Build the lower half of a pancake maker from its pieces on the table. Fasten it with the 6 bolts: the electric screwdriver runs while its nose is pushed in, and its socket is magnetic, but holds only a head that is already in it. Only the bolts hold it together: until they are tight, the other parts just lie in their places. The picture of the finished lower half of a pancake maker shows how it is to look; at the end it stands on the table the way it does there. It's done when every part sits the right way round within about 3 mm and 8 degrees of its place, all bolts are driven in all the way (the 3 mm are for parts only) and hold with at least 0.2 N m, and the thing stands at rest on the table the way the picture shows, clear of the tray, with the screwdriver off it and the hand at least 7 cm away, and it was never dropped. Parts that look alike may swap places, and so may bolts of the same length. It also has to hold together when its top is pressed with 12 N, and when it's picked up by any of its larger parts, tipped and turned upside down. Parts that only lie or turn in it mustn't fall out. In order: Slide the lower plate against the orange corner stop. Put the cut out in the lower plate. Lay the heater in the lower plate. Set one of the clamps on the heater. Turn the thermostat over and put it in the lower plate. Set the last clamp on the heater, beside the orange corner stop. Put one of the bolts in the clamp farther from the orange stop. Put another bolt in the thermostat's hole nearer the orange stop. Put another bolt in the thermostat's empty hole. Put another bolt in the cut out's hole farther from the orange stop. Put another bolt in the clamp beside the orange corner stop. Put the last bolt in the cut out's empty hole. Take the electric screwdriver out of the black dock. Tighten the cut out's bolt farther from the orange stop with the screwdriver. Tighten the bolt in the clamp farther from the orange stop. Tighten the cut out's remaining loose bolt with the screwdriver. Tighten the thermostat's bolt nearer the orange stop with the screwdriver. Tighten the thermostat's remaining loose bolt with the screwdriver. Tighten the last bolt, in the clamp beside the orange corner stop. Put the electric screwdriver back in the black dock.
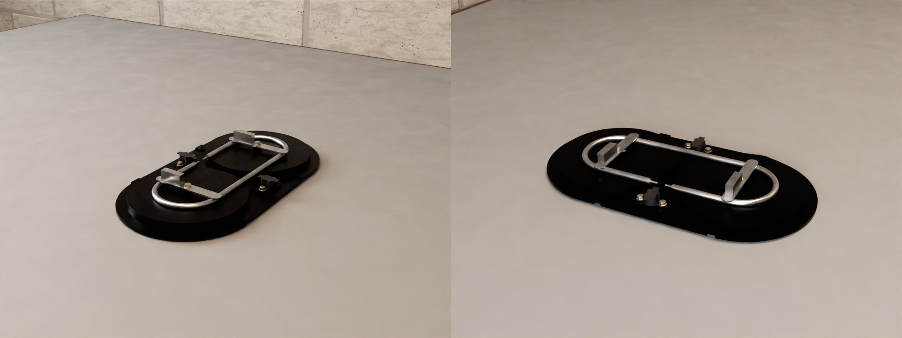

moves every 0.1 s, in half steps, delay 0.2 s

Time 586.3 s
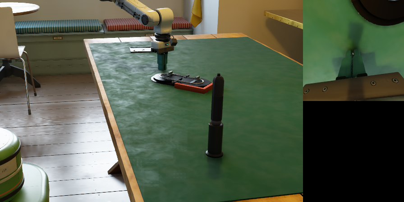C521 R511651749500600500426500432006e443565794

hold
R498500499500500500514
R500500500500500500508
hold
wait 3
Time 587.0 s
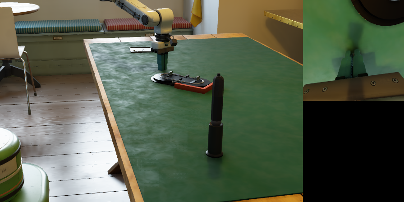C521 R511652749500600500426500432013e443565794

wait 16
R498498499
R498494499495500496500
R500492500487500489508
R501492498473500476500
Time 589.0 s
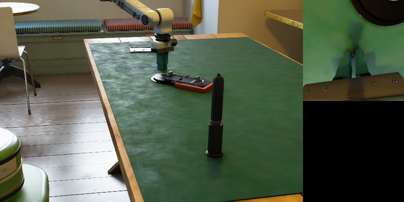C521 R511651749501600499426500432014e442565795

R501492498460500465500
R501492498452500458500
R503492499449500454500
R503492497448500452500e382550488
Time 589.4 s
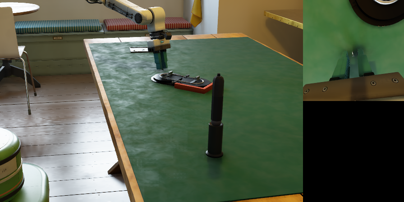C521 R511650749522594474426499433022e423571798

R503492499450500453500
R501492498451500455500e425540477
R502494501452500458500e439556463
R503494499459500463500
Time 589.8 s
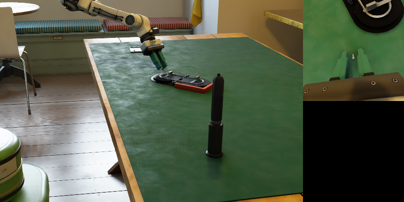C521 R512649748547571448426500433022e406578796

R501492496469500471500
R501492496479500481500
hold
hold
